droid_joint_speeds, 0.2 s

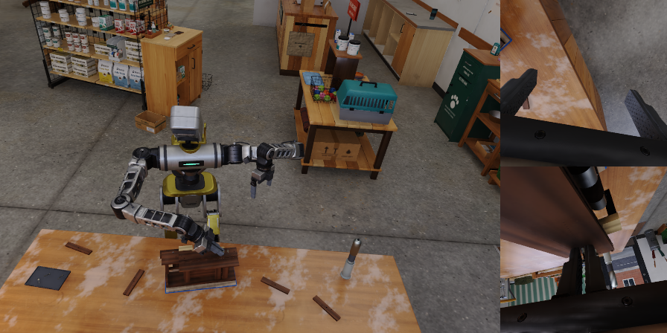R joints 82 18 -79 78 -82 54 158, 532 88 176, 14 71 -69, -97 23 3, 6. L joints 125 74 -90 122 -62 113 -85, 299 302 300, 0 1 -100, -65 76 1, 110. Torso joints 334. Base. Camera 1526 -77 1346, -79 20 -58, 20 98 8

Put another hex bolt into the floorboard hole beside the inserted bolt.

[0.00, 0.00, 0.00, 0.00, 0.00, 0.00, 0.00, 0.82, 0.00, 0.00, 0.00, 0.00, 0.00, 0.00, 0.00, 0.00, 0.000, 0.000, 0.000, 0.00]
